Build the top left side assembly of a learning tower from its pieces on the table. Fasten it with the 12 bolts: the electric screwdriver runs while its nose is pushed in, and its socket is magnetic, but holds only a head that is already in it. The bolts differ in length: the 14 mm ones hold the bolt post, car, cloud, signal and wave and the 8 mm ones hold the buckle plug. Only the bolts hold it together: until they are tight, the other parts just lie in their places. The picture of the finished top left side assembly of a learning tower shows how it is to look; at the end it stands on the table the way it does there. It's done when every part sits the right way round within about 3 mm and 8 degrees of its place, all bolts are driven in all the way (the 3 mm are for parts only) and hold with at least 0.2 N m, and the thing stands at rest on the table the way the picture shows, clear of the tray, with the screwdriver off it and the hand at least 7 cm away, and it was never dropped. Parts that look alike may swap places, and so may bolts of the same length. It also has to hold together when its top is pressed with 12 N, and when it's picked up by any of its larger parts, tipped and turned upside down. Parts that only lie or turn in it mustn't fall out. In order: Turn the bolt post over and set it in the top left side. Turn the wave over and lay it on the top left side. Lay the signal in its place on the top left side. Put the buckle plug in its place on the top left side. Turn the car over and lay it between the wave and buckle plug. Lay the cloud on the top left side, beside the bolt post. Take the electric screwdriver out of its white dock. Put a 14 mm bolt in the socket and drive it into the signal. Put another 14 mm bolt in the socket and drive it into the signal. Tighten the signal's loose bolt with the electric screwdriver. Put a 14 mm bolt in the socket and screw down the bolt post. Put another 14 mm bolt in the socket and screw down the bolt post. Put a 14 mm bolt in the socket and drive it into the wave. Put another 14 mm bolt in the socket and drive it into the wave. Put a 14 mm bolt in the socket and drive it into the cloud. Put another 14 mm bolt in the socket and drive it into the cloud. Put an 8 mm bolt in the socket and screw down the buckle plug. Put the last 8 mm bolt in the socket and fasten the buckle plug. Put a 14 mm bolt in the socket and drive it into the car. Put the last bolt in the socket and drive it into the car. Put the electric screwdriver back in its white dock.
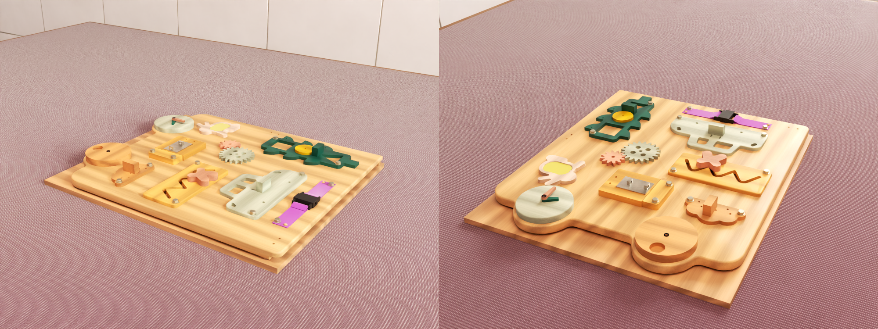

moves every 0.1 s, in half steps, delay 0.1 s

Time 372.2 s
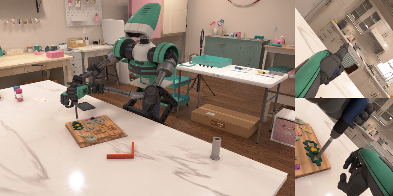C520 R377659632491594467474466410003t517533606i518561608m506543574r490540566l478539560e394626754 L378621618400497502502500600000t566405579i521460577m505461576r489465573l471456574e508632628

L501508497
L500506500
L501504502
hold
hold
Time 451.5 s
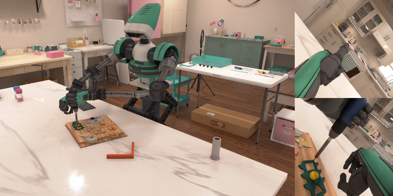C520 R383659607491594467474465410003t517534606i518560608m506543574r490540566l478539559e395624730 L384622592400496502502501600000t566405579i521461576m505462575r489467571l472458573e515622616

L501504502
hold
hold
hold
hold
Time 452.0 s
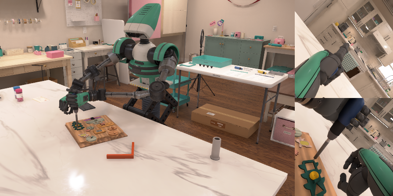C520 R383659607491594467474465410003t517534606i518560608m506543574r490540566l478539559e395624730 L385623592400496502502501600000t566405579i521461576m505462575r489467571l472458573e516622617

hold
hold
hold
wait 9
L500500500
L500502500
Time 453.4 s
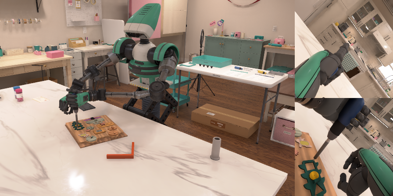C520 R383659606491594467474465410003t517534606i518560608m506543574r490540566l478539559e395624730 L385623592400496502502501600000t566405579i521461576m505462575r489467571l472458573e516622617

hold
L503500501
L503500501
hold
hold
hold
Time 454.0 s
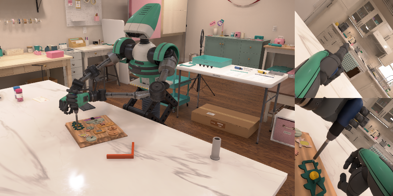C520 R383659606491594467474465410003t517534606i518560608m506543574r490540566l478539559e395624730 L385624592400496502502501600000t566405579i521461576m505462575r489467571l472458573e516622617

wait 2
L500500500
hold
L500502500
L500502500
L500502500
hold
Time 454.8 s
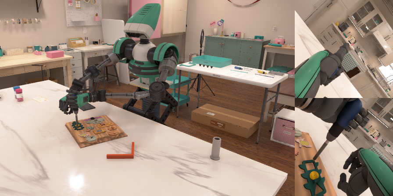C520 R383659606491594467474465410003t517534606i518560608m506543574r490540566l478539559e395624730 L384625592400496502502501600000t566405579i521461576m505462575r489467571l472458573e515623617

L501500502
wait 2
L500498500
hold
L500500500
L500502500
L501504502
L501504502
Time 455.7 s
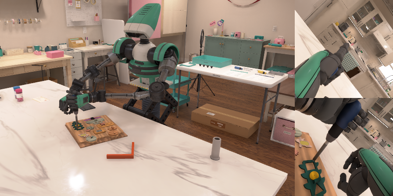C520 R383659607491594467474465410003t517534606i518560608m506543574r490540566l478539559e395624730 L384625592400496502502501600000t566405579i521461576m505462575r489467571l472458573e515623617

L501504502
hold
L502504499
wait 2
L500506500
L500508500
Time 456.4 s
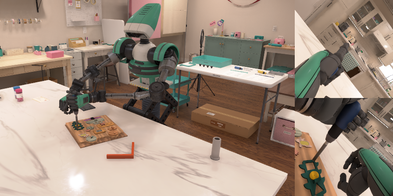C520 R383659607491594467474465410003t517534606i518560608m506543574r490540566l478539559e395624730 L384626592400497502502501600000t566405579i521461576m505462575r489467571l472458573e515623618

L500510500
L500512500
hold
L500510500
L499512498
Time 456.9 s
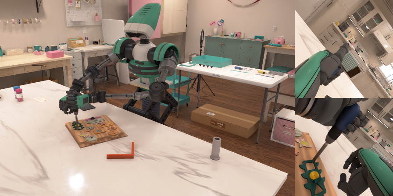C520 R383659607491594467474465410003t517534606i518560608m506543574r490540566l478539559e395624730 L384626592400497502502502600000t566405579i521461576m505462575r489467571l472458573e515623618

hold
hold
hold
hold
hold
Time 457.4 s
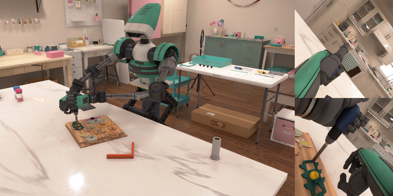C520 R383659607491594467474465410003t517534606i518560608m506543574r490540566l478539559e395624730 L384627592400498502502502600000t566405579i521461576m505462575r489467571l472458573e515623618

hold
L502510499
L502512499
hold
hold
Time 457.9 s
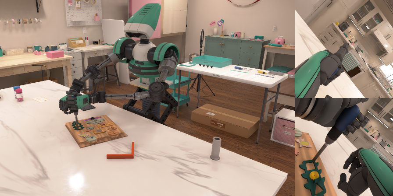C520 R383659607491594466474465410003t517534606i518560608m506543574r490540566l478539559e395624730 L384627592400498502502502600000t566405579i521461576m505462575r489467571l472458573e515624618

L502512499
hold
L501514497
hold
hold
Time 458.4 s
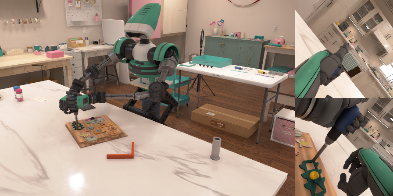C520 R383659607491594466474465410003t517534606i518560608m506543574r490540566l478539559e395624730 L384627592400498502502502600000t566405579i521461576m505462575r489467571l472458573e515624618

L502512499
hold
hold
L502512499
hold
